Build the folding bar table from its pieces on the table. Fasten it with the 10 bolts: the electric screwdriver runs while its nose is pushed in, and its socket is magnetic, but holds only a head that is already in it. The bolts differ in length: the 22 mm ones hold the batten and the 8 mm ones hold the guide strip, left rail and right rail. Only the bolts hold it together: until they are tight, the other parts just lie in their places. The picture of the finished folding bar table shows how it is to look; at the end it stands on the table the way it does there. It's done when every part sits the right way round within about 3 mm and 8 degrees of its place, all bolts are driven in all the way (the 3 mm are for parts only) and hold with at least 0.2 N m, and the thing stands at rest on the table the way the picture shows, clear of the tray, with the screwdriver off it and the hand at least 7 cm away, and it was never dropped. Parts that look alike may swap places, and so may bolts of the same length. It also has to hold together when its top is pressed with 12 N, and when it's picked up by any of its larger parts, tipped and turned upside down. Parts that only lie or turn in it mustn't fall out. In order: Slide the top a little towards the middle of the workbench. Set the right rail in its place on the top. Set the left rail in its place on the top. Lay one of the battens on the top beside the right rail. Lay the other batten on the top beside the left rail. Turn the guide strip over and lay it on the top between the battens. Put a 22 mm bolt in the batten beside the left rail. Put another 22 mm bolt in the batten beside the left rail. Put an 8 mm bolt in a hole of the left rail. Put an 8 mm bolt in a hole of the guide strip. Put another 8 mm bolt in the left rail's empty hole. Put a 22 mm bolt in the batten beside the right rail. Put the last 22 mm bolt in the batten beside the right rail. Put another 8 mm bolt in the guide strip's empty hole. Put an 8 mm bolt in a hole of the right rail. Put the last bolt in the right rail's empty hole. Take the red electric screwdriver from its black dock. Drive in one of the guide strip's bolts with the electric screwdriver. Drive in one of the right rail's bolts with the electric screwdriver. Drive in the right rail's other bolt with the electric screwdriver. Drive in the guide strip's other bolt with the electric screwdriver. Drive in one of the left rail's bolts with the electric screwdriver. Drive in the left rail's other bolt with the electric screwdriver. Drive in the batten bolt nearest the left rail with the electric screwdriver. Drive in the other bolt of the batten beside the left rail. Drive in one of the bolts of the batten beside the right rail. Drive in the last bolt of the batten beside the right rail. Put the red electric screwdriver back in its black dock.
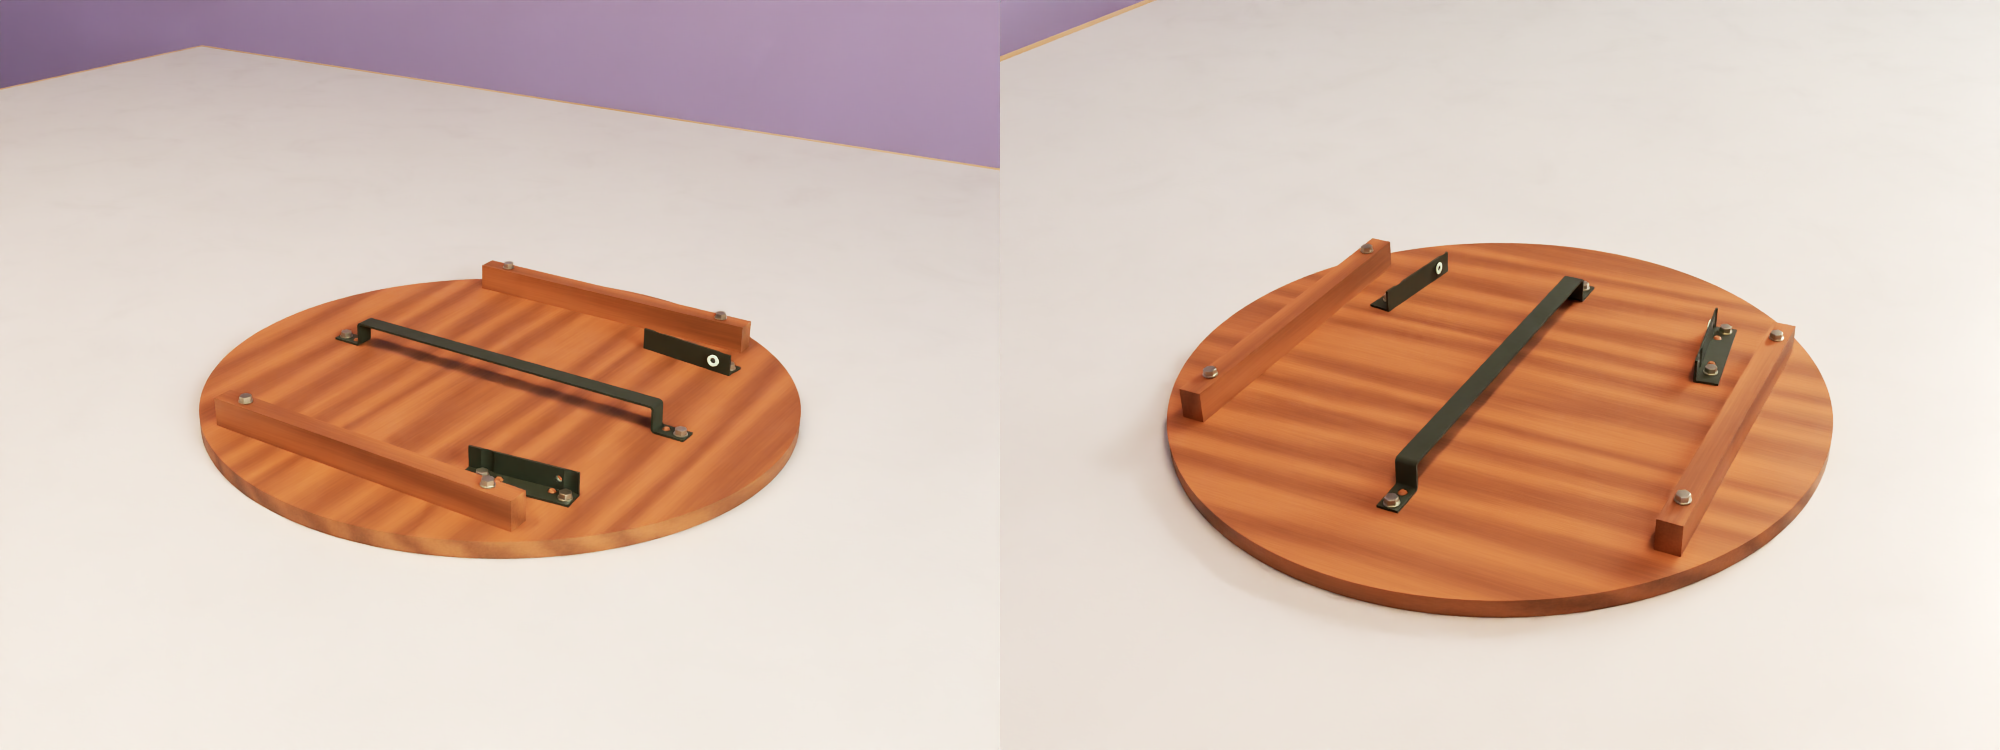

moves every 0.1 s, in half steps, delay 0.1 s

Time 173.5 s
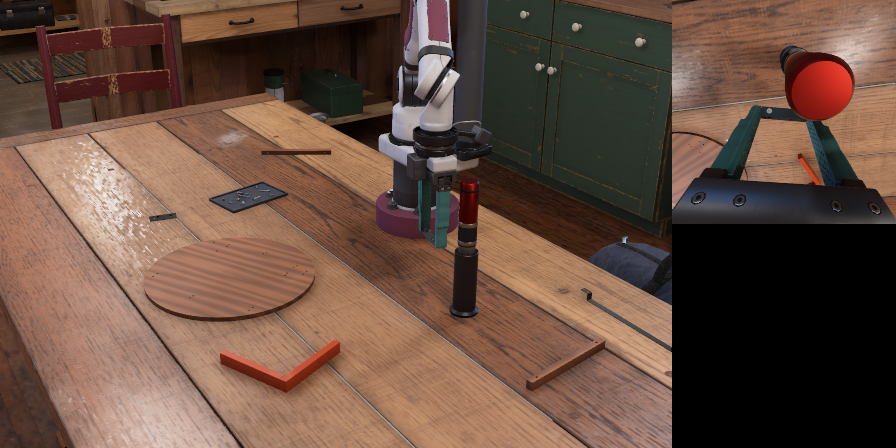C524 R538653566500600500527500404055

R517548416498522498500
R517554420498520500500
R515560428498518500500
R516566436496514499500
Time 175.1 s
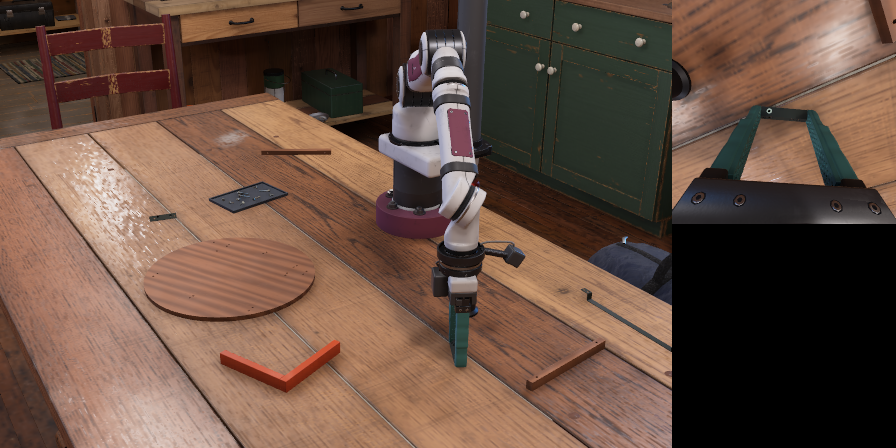C524 R545687537501600501502501400055

hold
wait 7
R500502500500500500515
hold
hold
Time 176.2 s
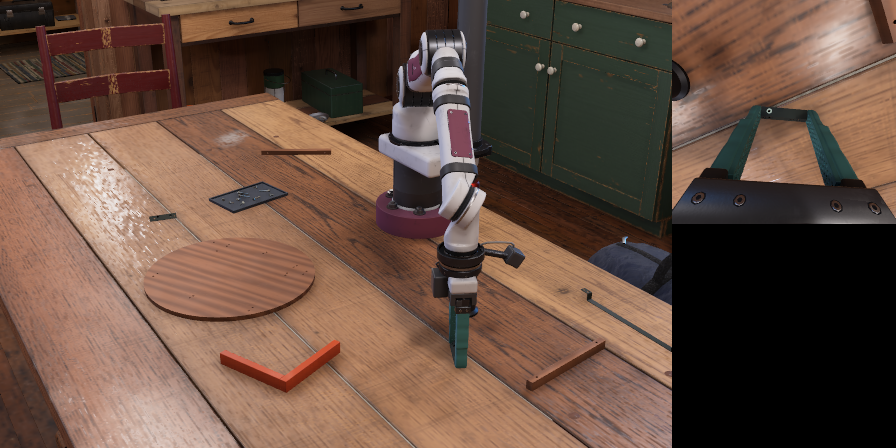C524 R545687537502600500502500400056

hold
R500500500
R500496500500500510500
R500488500500500524500
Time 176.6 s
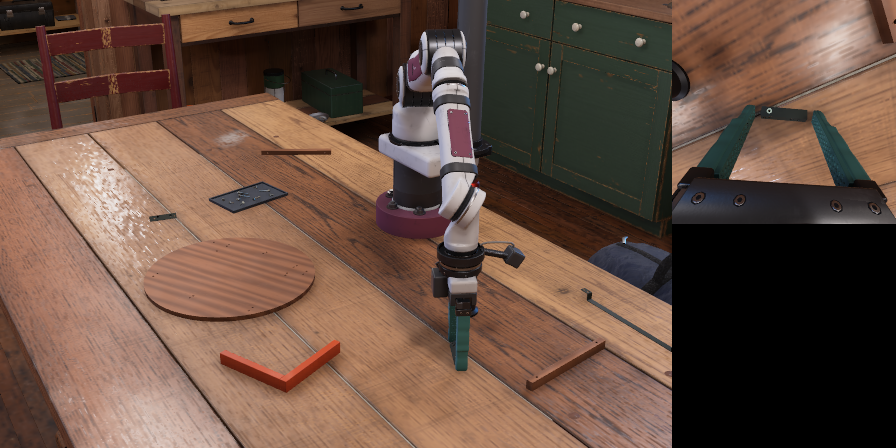C524 R545687537502600500502500400070

R500486500500500535500
R500492500500500543500
R500494500499500540500
R502494498499498530500
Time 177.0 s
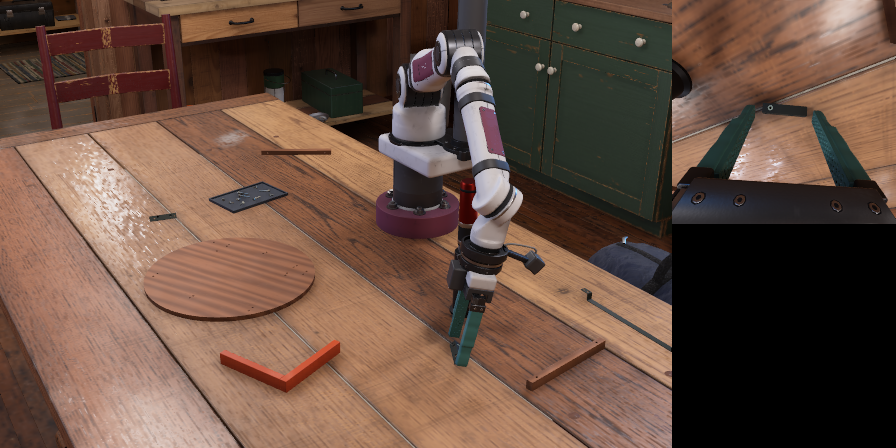C524 R545685537477597501501501400070

R502496498499500518500
R500498500
hold
hold
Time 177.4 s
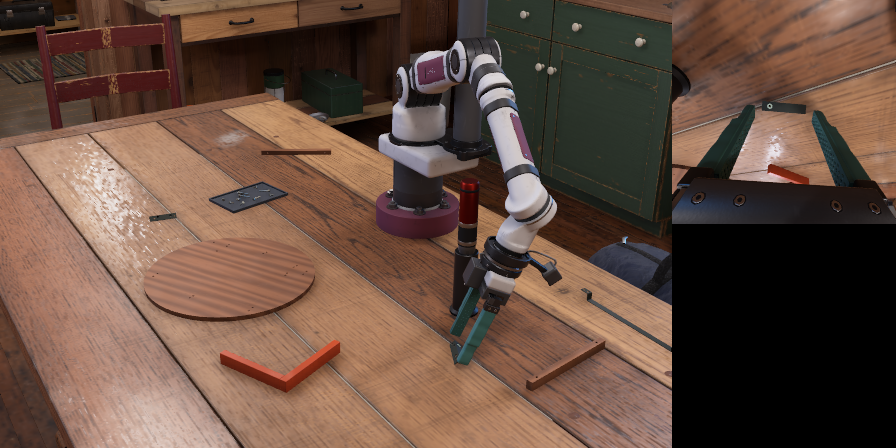C524 R545684537463593500501500400070

hold
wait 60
R500506500
R500514500
R500514502
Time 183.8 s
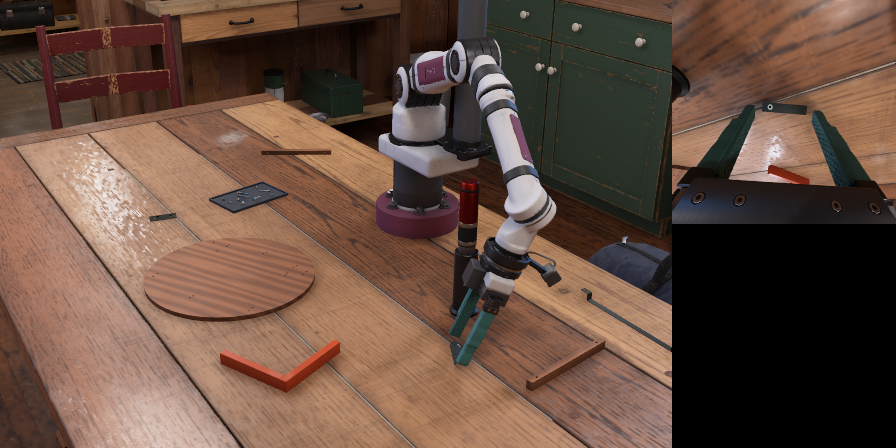C524 R545685537463593500501500400070

hold
hold
hold
R500500498500500500460
R500500498500500500460
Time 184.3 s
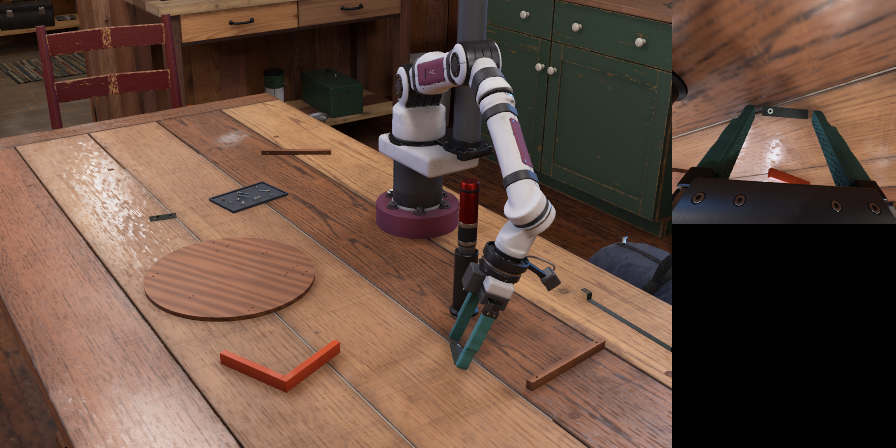C524 R545686537463593500501500400070

R500500500500500500460
R500500500500500500460
R500500500500500500490
R500500500500500500490
R500500500500500500490
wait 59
R500498500501500494500
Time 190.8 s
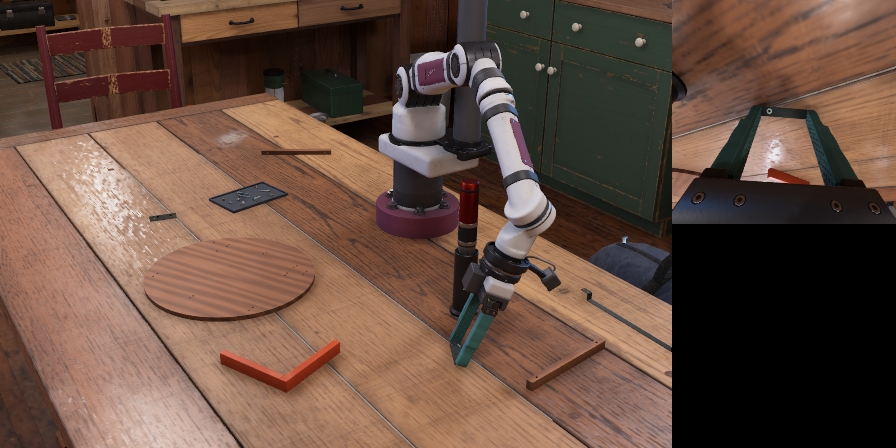C524 R545686537463593500501500400055

R500494500500502488500
R500490500500508476500
R500488502501512462500
R498488502498512453500
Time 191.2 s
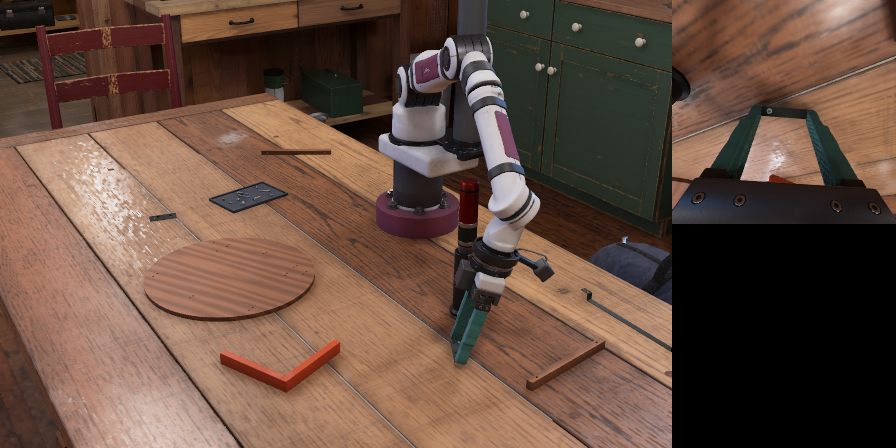C524 R545685537476597501498500400055

R498488500497514451500
R496490497497514451500
R496492499495514450500
R498496500493514450500
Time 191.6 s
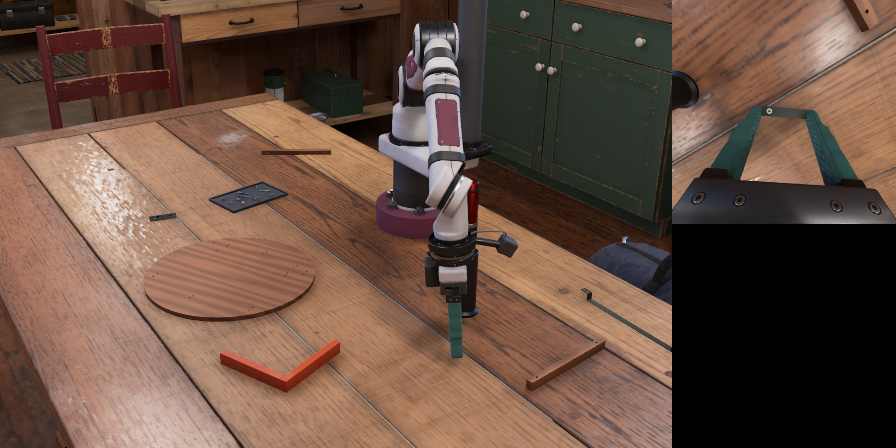C524 R544682537513599499487501401055

R498498500491514450500
R496498501491514452500
R496498501489514451500
R498502500487514451500
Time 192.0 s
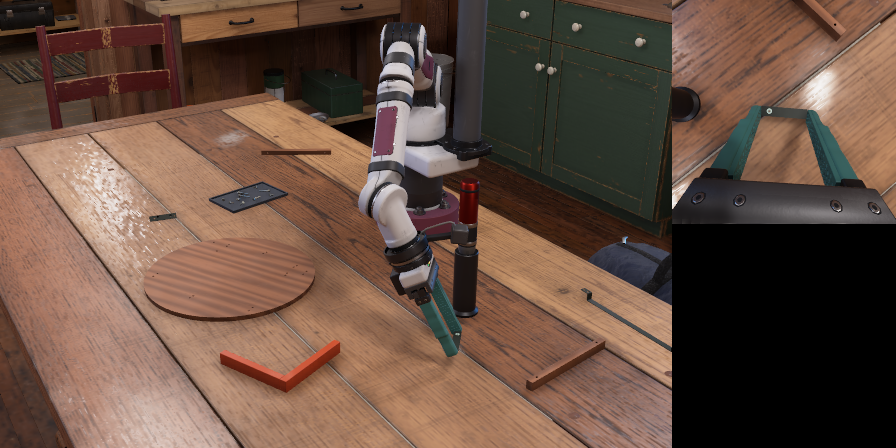C524 R544681537547587489477500403055

R498504500487514451500
R496506499486514455500
R496508499485512459500
R498508500486512463500
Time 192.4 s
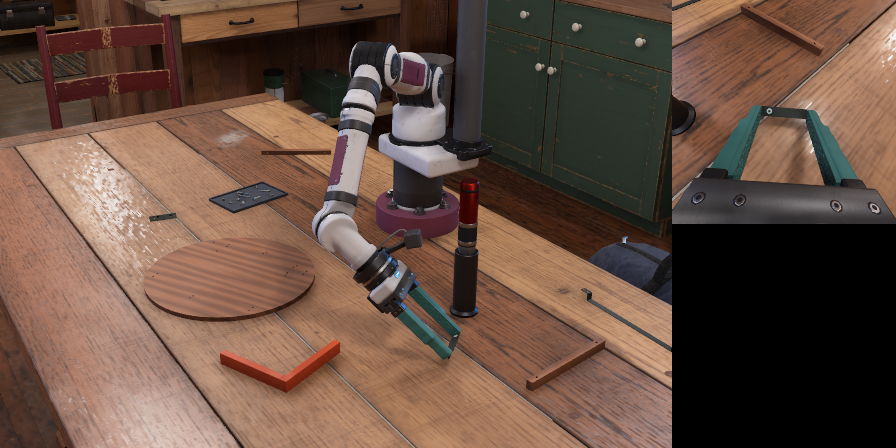C524 R543682536573564474467500406055

R498508500488510467500
R498508502490508476500
R500506502493506484500
R500504500
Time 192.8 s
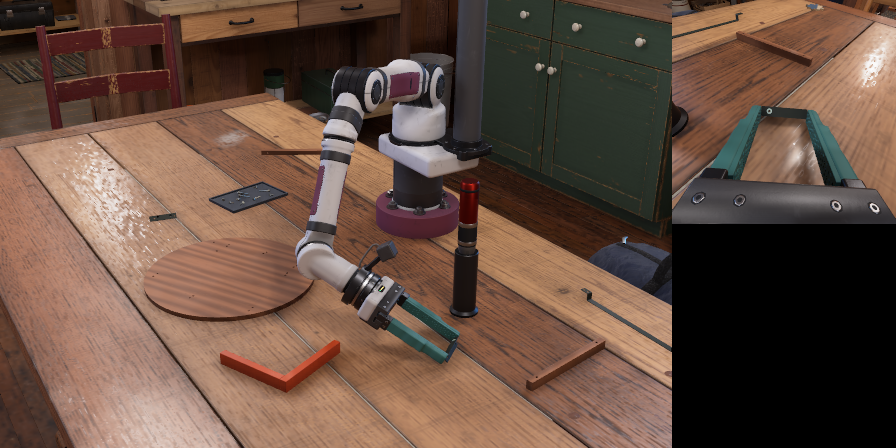C524 R542684536582544464460500408055

hold
R500500500500500500500
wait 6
R500500500500500500515
hold
hold
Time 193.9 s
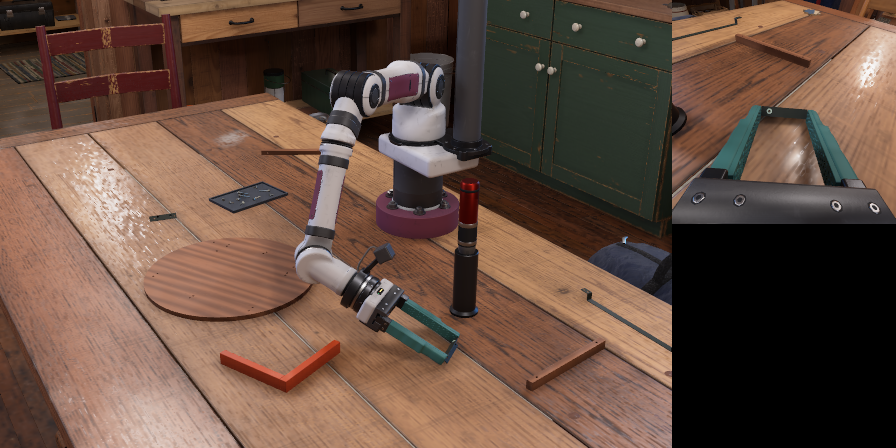C524 R542684536583542463459500409055

hold
hold
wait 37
R500500500502500502500
R500498500506500511500
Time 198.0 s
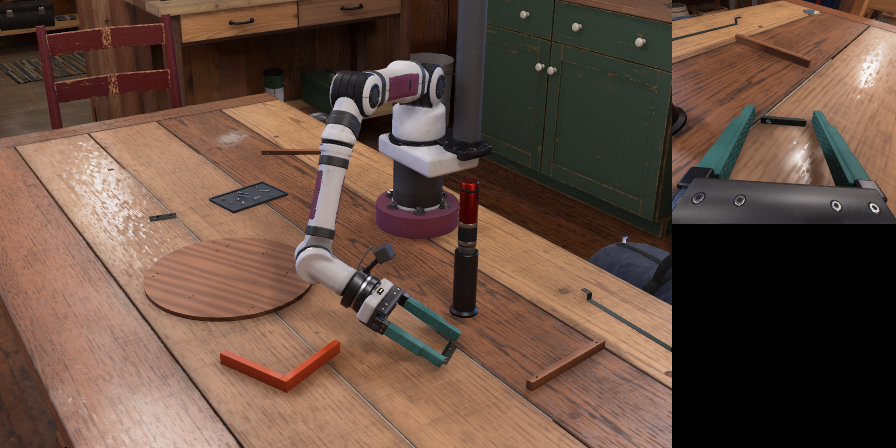C524 R542684536583542463459500409070

R502496500510500524500
R502498500516498537500
R500502502520498544500
R500502502522500549500
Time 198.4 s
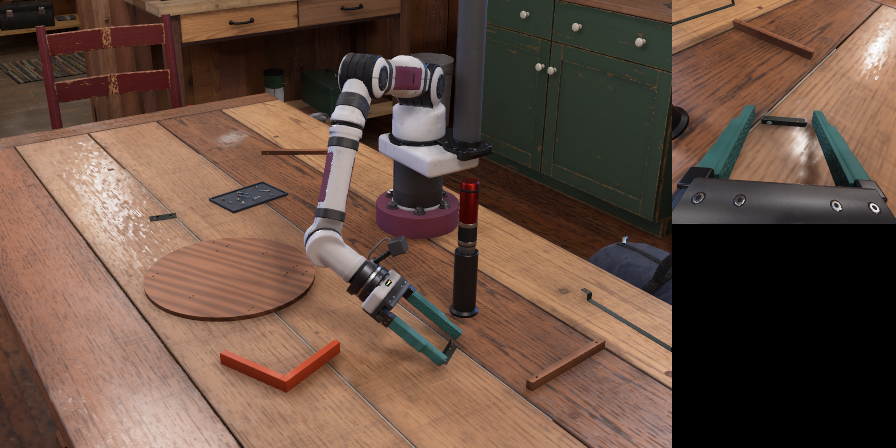C524 R543684536574558467460500408070

R500500500522500549500
R498500498520500546500
R498500500519500542500
R498500502519500540500
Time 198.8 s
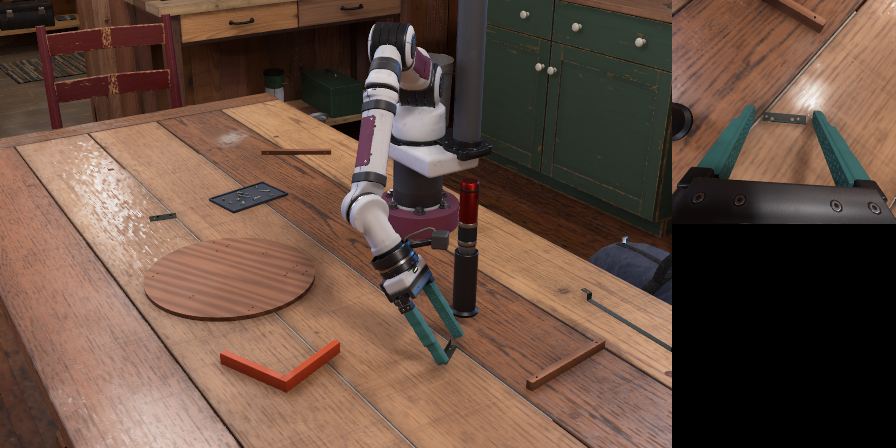C524 R542684537548585479460500408070

R498500502519500542500
R498500502519500542500
R496500501517500540500
R496500501514502535500
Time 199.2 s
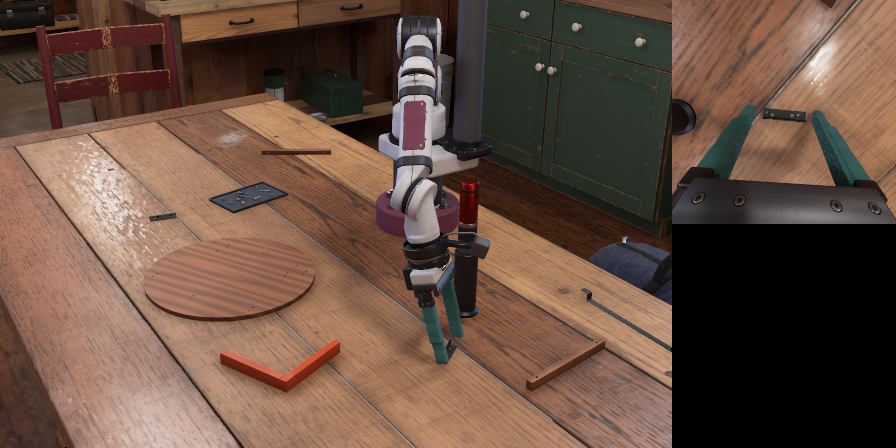C524 R542684537520598492460501408070

R496498501511502526500
hold
R500500502501500504500
R500500500
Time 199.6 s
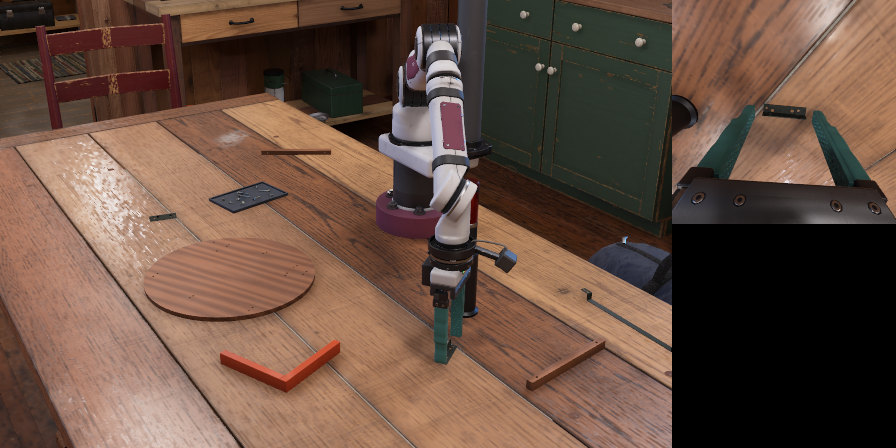C524 R541684537501600500459501409070

hold
hold
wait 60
R500502500
R498510500
